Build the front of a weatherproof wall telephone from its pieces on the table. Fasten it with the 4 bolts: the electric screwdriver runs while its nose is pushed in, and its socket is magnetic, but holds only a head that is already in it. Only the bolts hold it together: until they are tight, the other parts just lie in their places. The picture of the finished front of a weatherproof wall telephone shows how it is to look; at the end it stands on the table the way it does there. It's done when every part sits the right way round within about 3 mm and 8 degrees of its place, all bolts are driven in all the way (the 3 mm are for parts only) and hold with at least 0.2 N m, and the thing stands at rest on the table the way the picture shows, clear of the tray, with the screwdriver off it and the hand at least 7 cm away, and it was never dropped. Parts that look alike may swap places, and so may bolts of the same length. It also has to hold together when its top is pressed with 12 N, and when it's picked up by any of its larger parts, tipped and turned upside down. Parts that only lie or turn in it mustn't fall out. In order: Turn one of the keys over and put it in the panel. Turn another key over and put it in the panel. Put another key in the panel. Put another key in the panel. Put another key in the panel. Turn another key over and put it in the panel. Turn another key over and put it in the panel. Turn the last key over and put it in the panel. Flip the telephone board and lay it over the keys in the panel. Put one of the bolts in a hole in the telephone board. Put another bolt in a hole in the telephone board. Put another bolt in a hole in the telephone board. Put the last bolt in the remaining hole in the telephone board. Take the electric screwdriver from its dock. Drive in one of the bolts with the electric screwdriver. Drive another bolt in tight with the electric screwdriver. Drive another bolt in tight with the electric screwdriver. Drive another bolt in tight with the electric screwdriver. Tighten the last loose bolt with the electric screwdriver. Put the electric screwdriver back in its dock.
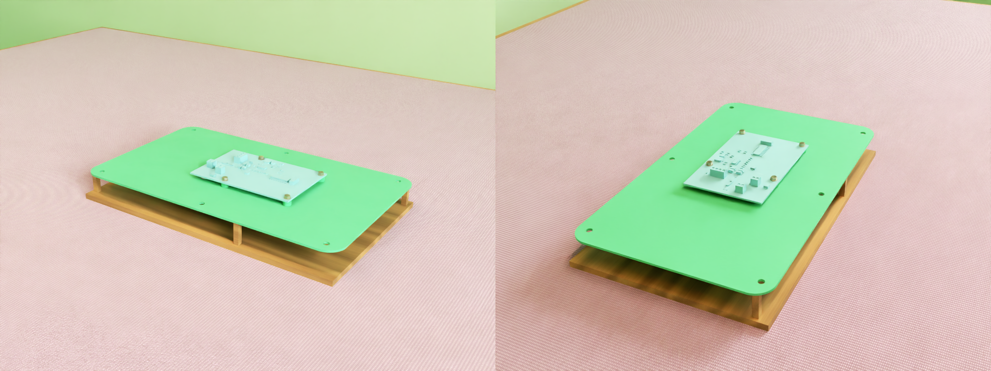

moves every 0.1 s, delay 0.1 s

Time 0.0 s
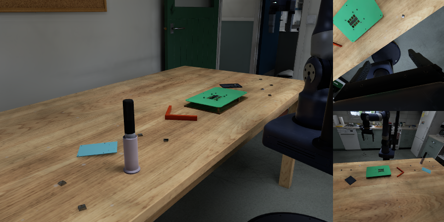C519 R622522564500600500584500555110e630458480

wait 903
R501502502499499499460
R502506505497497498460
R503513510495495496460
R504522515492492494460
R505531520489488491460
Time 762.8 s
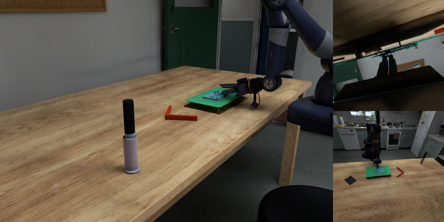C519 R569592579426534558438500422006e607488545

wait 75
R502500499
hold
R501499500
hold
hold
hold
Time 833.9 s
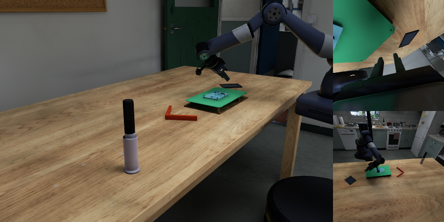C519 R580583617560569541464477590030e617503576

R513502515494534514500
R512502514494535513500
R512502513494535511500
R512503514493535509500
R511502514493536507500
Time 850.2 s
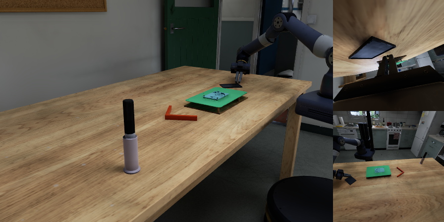C519 R604596653475566429594500467006e653510630

R493478486521477496500
R492478485521476497500
R491480486520475500500
R491483487517474502500
R491487486513473502500
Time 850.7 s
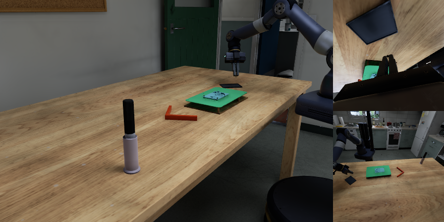C519 R599584645505589455599500511006e646494613

R491492486509471502500
R491496486506469503500
R491498486504469503500
R491499486504468503500
R492499486503468503500
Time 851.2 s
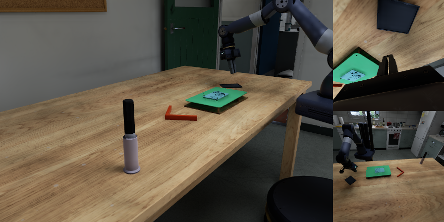C519 R593582638520595476578500563006e640490602

R492499486503468503500
R492500486502469504500
R492500486501468504500
R492499487501468504500
R492499487501468505500
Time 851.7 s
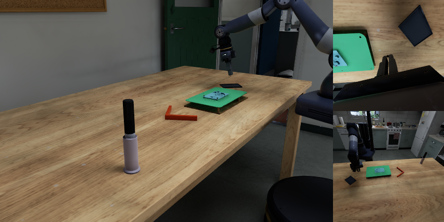C519 R588582631523597494527500596006e638486593

R492500487500468505500
R492500487500469504500
R491500487499468504500
R491499487499468504500
R492499487498468504500
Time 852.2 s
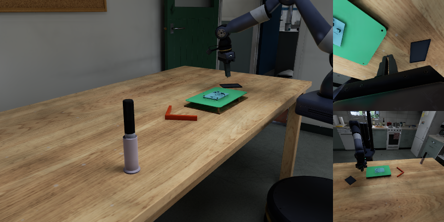C519 R582582624515599505466500594006e639482587

R491499487497469504500
R491498487497469504500
R491499487497468504500
R491499487497468503500
R491499488496468502500
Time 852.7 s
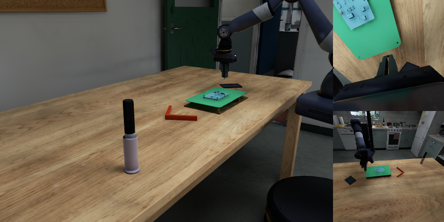C519 R577582617504600506419500558006e640480583

R492498488496468502500
R492498487496468502500
R491498486496468501500
R490499486495468500500
R491500487495468500500
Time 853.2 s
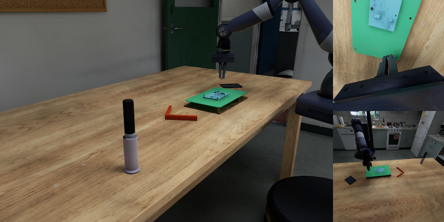C519 R571581610500600499400500501006e638481582

R491500487496468499500
R490499486496468499500
R490500486496469498500
R489502485495470497500
R488505482494473495500
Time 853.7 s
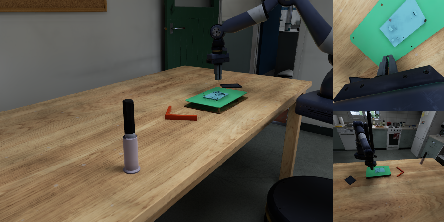C519 R565582602506600492417500444006e631486581

R486510479492479493500
R485514478490486491500
R486516480491492490500
R490513484493497491500
R494510491496500494500
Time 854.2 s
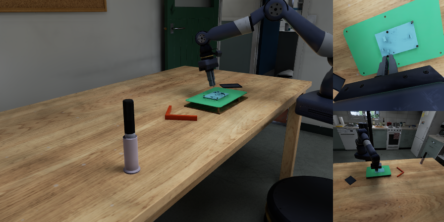C519 R557588592523596482437500422006e620501581

R498507497498501498500
R500503499499500500500
hold
hold
hold
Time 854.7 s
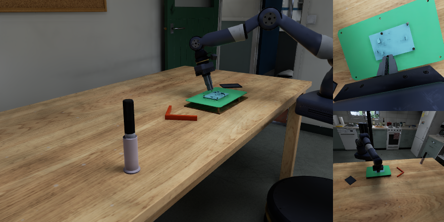C519 R555591590528593478438500422006e615508581

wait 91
R501500500
R501501499
R501502499
R502503499
hold
R501500500500500500500
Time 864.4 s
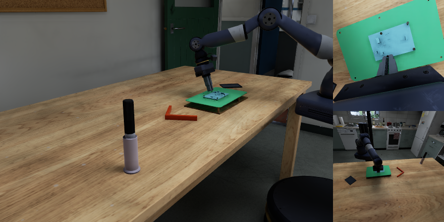C519 R555593590528593478438500422006e615509581

hold
hold
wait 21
R502500500
R502501500
R501501500
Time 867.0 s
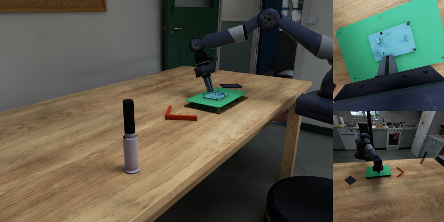C519 R555593590528593478438500422006e615509581

R501501500
R501501500
R501501500
hold
hold
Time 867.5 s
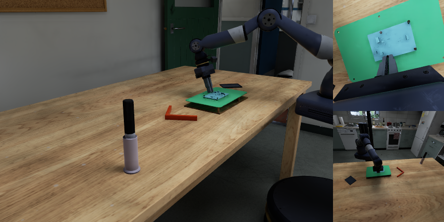C519 R555594590528593478438500422006e615509581

hold
hold
hold
hold
hold
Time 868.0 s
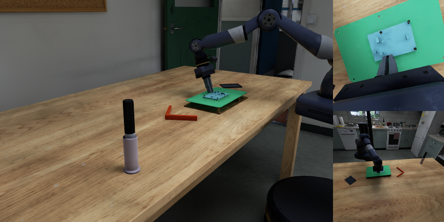C519 R555594590528593478438500422006e615509581

hold
hold
hold
hold
hold
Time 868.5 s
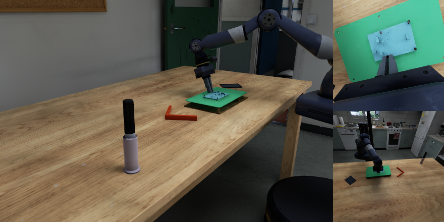C519 R555594590528593478438500422006e615509581

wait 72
R501499499500500500508
hold
hold
hold
hold
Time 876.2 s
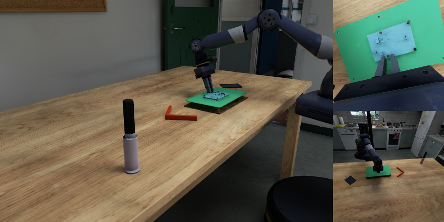C519 R555594590528593478438500422014e615509581

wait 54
R502498500
R502496500
R502491500
R501485499
R501481499
R501480500
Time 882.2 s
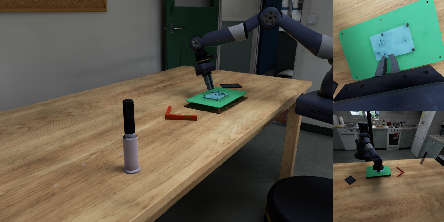C519 R555589589528593478438500422014e616507581

R501483500
R501486500
R501492500
R501496500
R501499500
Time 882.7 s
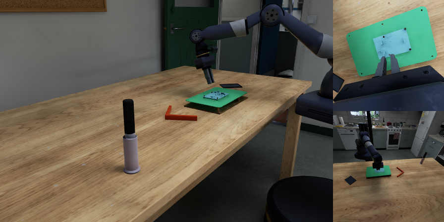C519 R555583590528593478438500422014e617505580

hold
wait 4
B499504500
B497511500
B494520500
B492527500
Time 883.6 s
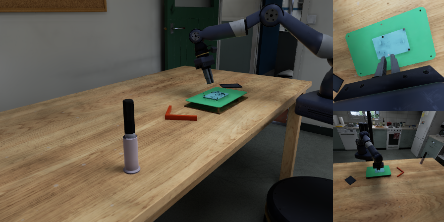C519 R554583588528593477438500422014e616505579

B490534500
B488541500
B486547500
B484553500
B482558499
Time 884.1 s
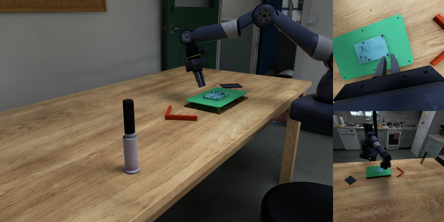C519 R541583572528593478438500422014e602505563

B482561499
B481564500
B480566500
B480567500
B481567500
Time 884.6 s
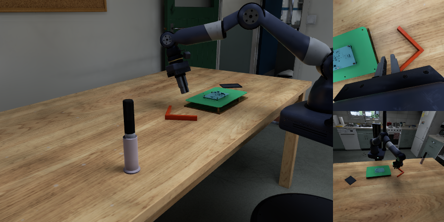C519 R518583545528593478438500422014e580505535

R501499500 B481566500
B481564499
B482561499
B483556500
B484552500
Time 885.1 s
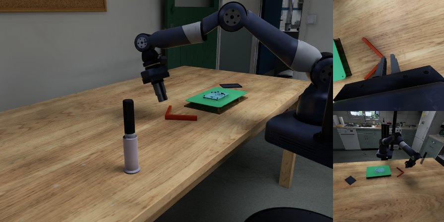C519 R492583514528593478437500422014e552505502

B486546500
B488540500
B491533500
B493526500
B495517500
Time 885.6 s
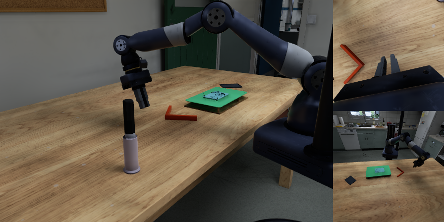C519 R477583496528593478437500422014e539505486

B497510500
hold
hold
hold
hold
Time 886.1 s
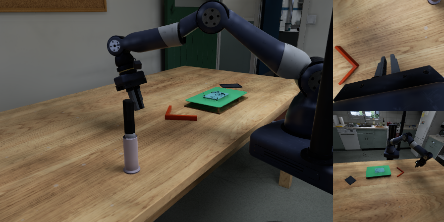C519 R475583493528593477437500422014e537505484

hold
hold
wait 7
R501497498500502501540
R501493495501506501500
R502486489503511502500
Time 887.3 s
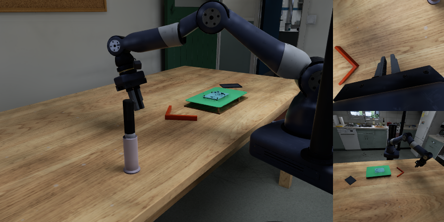C519 R475583493527594477435500424023e538503484

R502478482504518504500
R502473475505524505500
R501470471507528505500
R500468469508530504500
R501466467508531504500
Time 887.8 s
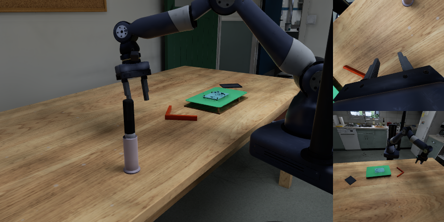C519 R475570481511597479410501456054e549486475

R502465468508532503500
R502466469509532502500
R501468469509530500500
R501469468508528499500
R502475467506524499500
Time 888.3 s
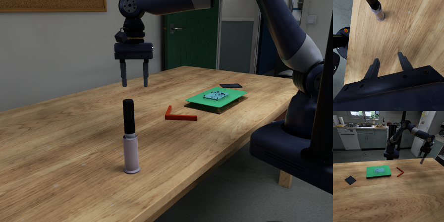C519 R474552463499600494401500514054e558477463

R502483463504518499500
R502490459503511499500
R502496455
R502500457500501500500
R502503461
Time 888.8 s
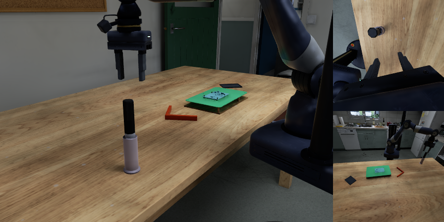C519 R474545441500600501407500536054e558478452

R502502470
R502500479
R501499489
R501499496
hold
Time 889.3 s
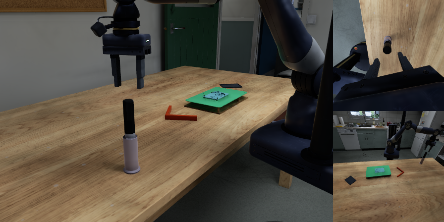C519 R474546428500600500407500537054e557479448

hold
hold
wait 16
R501500500500501500488
R500504499500506500500
R500510498500511500500
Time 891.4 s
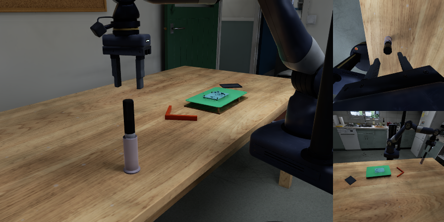C519 R474547428500600500408500540044e556479448

R500519497500514500500
R500526496500515500500
R501531497500511500500
R501532499500505500500
R501531501
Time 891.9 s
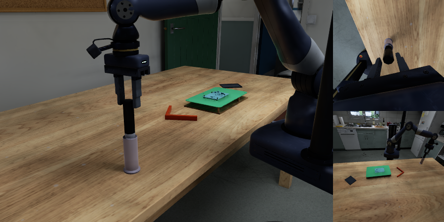C519 R474560426500600501418500558042e554481447

R501529502
R501521501
R501513500
R501507500
hold
